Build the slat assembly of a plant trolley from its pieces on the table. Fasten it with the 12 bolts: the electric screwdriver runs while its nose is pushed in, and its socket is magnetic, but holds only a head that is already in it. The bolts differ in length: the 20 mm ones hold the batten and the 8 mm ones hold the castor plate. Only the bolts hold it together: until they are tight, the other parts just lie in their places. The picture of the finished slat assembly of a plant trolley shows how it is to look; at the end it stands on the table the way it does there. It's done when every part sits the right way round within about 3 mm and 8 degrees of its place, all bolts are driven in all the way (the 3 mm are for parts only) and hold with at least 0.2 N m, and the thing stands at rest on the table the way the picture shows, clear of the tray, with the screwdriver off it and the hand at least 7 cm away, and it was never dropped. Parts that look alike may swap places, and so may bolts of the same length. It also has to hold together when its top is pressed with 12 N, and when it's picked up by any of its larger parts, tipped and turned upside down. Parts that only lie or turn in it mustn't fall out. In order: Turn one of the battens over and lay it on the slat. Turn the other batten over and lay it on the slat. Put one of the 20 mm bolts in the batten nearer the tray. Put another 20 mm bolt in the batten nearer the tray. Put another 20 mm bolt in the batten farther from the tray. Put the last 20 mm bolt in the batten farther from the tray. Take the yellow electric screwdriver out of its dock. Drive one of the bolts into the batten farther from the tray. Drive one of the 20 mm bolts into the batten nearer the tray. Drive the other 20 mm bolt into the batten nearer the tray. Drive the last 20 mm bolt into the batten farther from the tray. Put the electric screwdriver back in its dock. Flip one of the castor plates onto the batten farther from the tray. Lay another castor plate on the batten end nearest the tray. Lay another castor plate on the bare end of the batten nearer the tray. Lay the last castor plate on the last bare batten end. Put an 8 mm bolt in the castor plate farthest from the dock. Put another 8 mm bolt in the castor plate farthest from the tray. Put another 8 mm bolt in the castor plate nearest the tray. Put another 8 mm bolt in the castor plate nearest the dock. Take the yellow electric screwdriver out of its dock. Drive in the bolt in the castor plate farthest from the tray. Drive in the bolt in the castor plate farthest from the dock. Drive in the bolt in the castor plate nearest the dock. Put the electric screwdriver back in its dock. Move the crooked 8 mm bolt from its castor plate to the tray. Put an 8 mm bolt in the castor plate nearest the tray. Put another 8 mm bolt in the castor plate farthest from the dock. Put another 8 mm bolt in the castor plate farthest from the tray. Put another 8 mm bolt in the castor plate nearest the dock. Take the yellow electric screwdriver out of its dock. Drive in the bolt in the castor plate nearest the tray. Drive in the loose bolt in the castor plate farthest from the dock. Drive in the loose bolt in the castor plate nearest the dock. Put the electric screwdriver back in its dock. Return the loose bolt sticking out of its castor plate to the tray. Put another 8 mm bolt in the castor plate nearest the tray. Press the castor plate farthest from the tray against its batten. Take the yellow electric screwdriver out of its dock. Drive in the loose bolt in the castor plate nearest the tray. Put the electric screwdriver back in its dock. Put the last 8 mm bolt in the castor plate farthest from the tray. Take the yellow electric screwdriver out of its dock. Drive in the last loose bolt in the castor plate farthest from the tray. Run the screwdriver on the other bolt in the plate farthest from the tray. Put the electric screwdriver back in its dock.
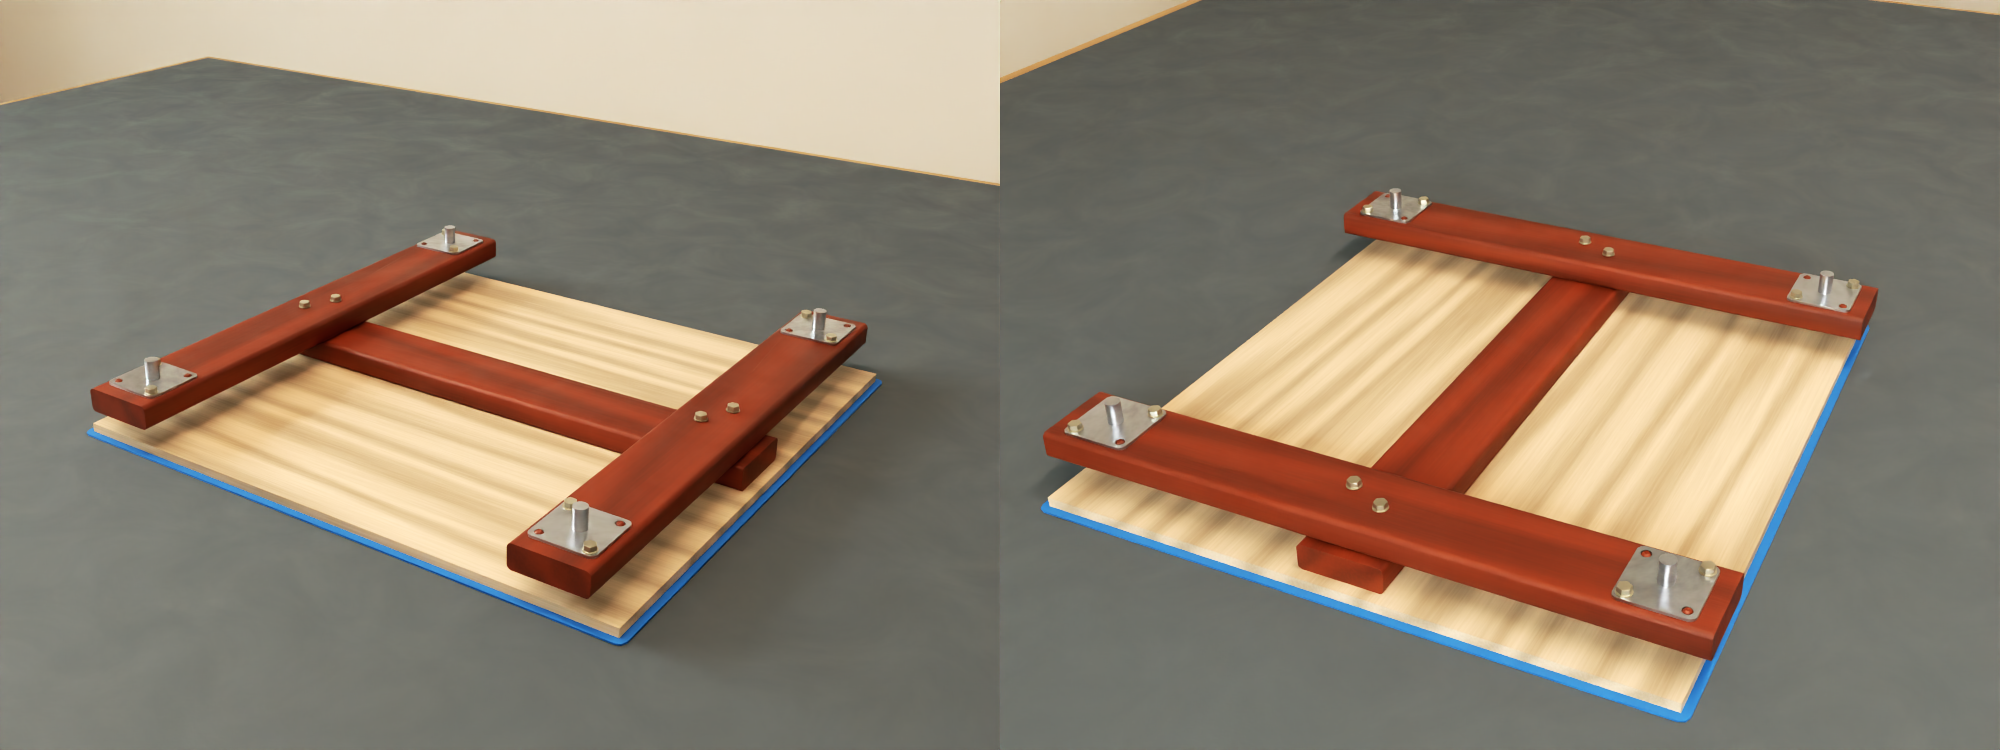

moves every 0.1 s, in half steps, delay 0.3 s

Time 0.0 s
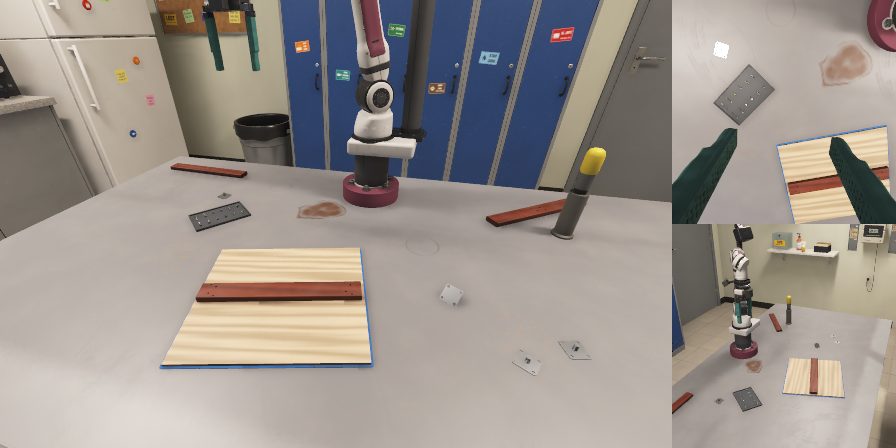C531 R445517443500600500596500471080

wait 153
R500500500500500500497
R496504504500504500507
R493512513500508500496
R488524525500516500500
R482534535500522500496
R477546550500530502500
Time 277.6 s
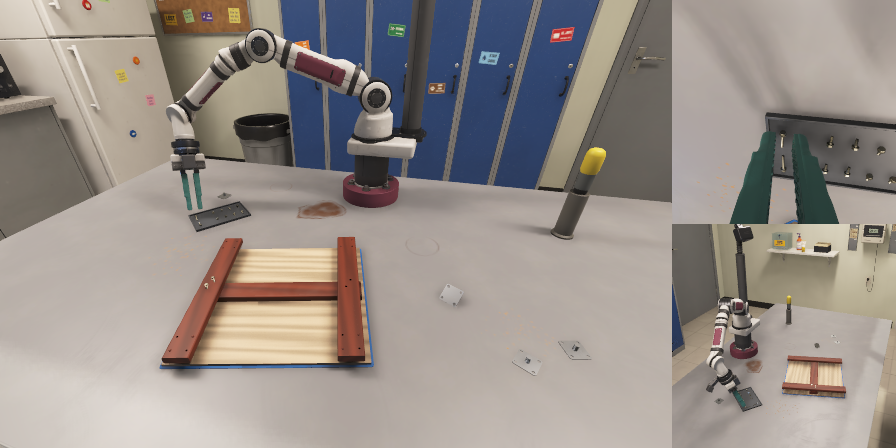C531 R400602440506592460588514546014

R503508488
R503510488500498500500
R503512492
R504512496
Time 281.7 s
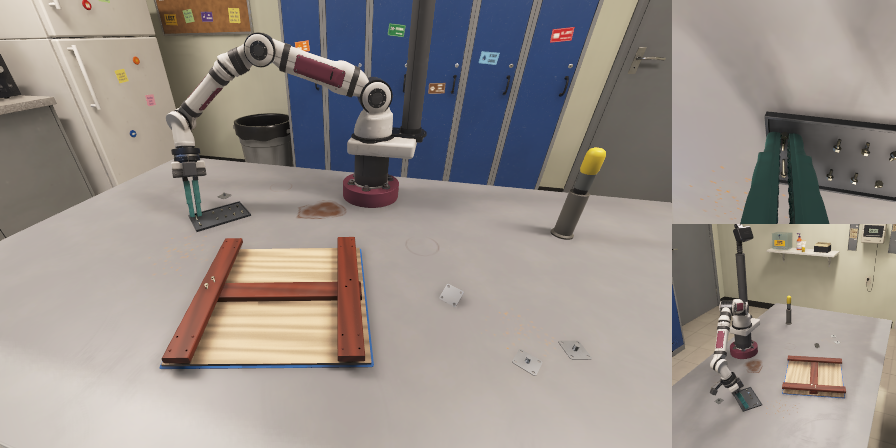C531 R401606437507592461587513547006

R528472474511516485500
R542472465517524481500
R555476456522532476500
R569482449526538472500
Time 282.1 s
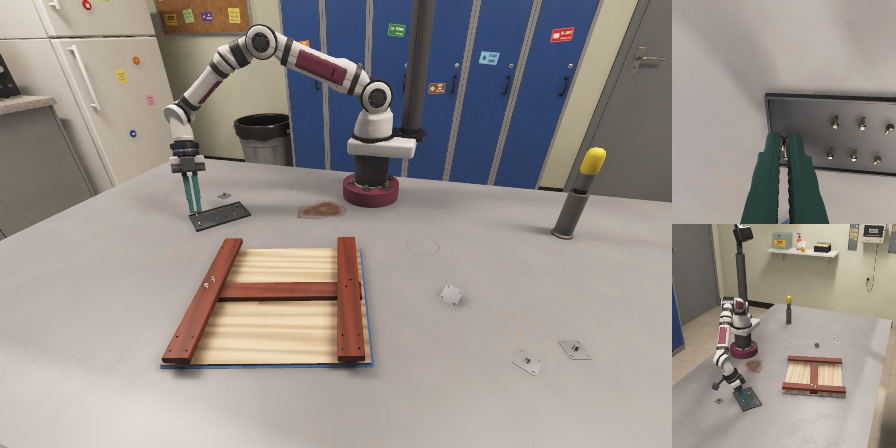C531 R405600433509593464591507541006

R578486444530542470500
R582488442532544468500
R580492444532546468500
R578492444532546468500
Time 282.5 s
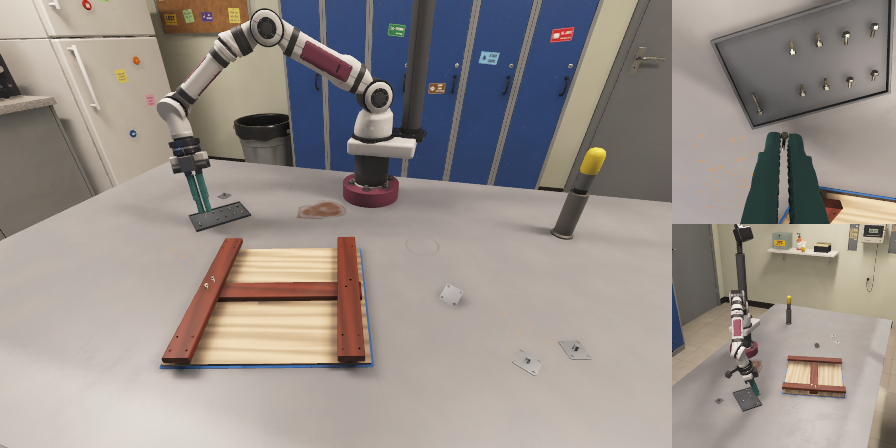C531 R418596423518596479598484513006

R580492444532546468500
R582494442532546468500
R580494440532546470500
R580492438532546470500
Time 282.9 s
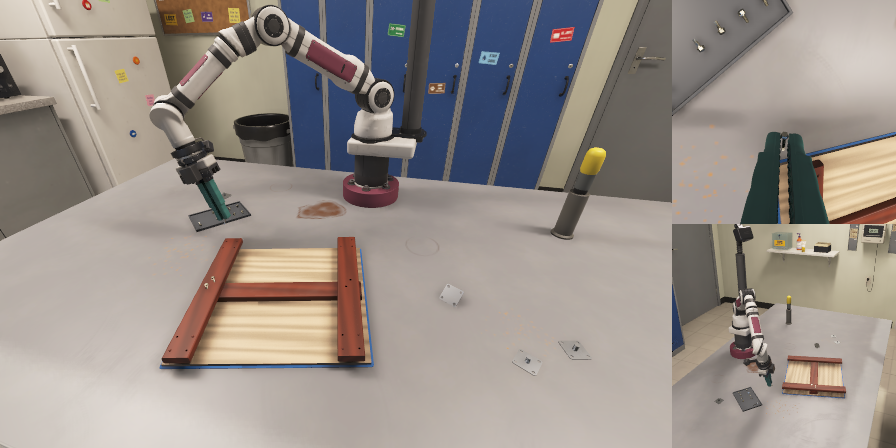C531 R433594412532594491592466480006

R580490440530546468500
R582490440530548468500
R582492438530548468500
R582494438532548468500
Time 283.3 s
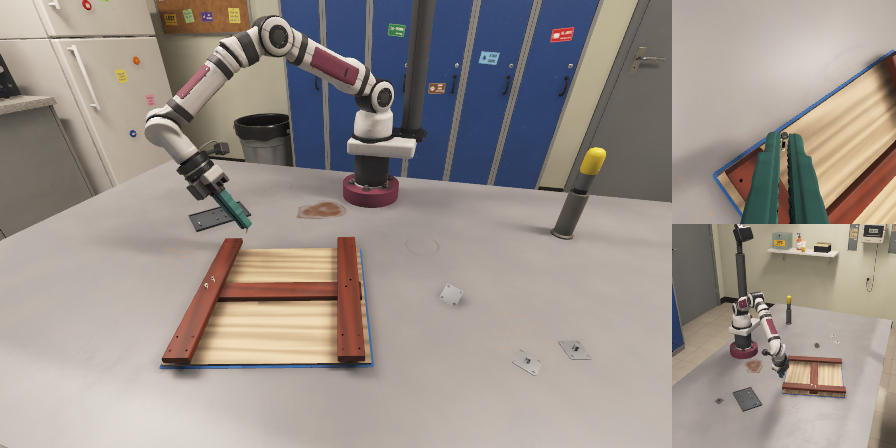C531 R449593400550586499570459442006

R582494440532548468500
R580490436530546468500
R578490433530546468500
R575490431530548468500
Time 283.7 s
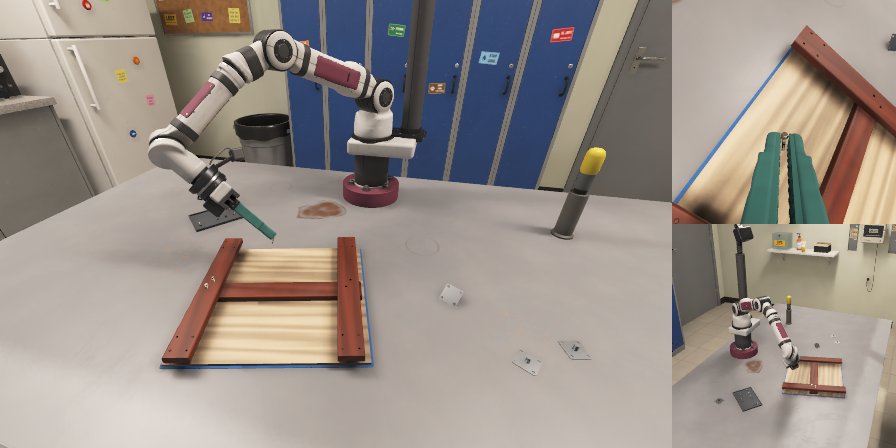C531 R467591387568574498536464414006

R572496435528546470500
R566502439526542472500
R555510448522536476500
R539516459517528483500
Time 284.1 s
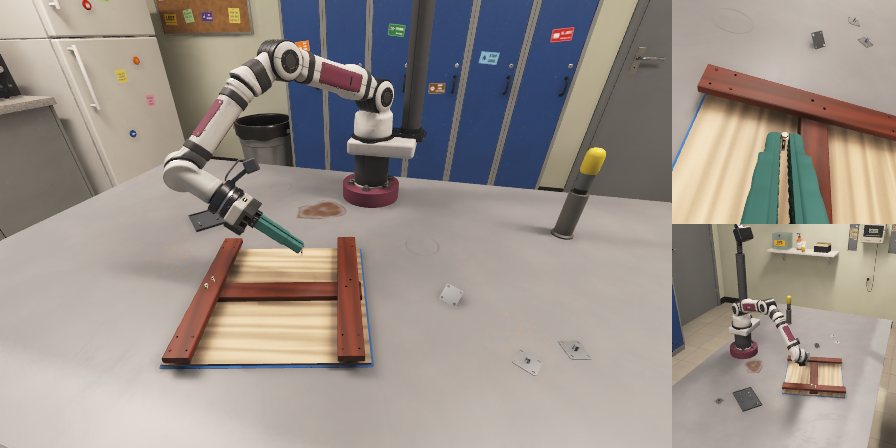C531 R485590371581557486494484401006

R526518472511518487500
R515518483505512492500
R505516492
R502512498
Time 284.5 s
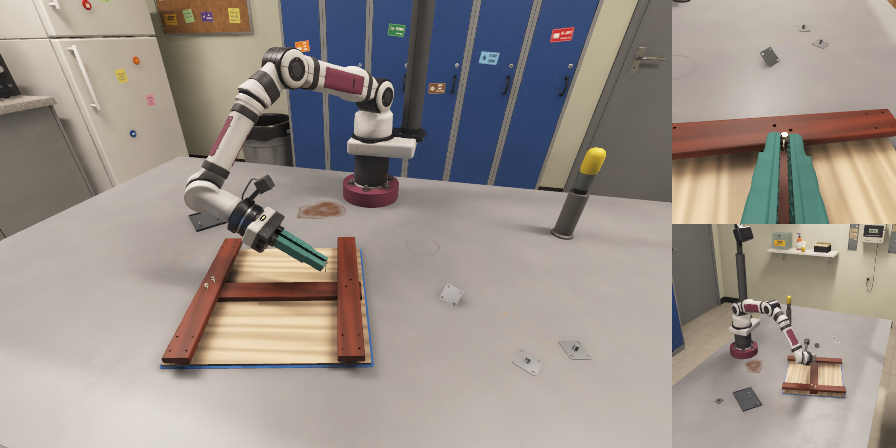C531 R494592363585548477474501403006

R502506498
hold
R500502500
hold
